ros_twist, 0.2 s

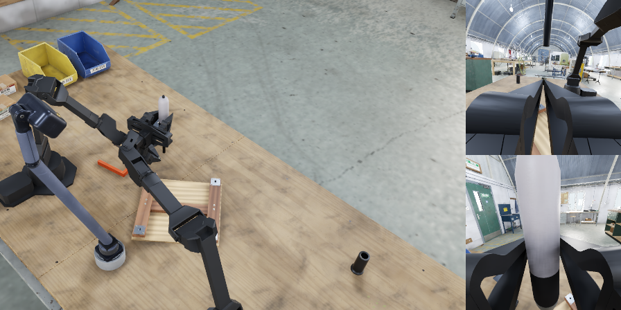R 296 44 441, 97 23 2, 23 -97 0, 32. L 279 70 236, 7 -99 13, -100 -7 2, 2. Camera -453 -778 1339, 59 43 -69, 66 -74 10

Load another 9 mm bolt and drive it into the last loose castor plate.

right_twist: {linear: {x: 0.000, y: -0.002, z: 0.001}, angular: {x: 0.00, y: 0.00, z: 0.00}}
right_gripper: {position: 0.021}
left_twist: {linear: {x: 0.009, y: -0.051, z: 0.022}, angular: {x: -0.03, y: 0.13, z: 0.09}}
left_gripper: {position: 0.000}
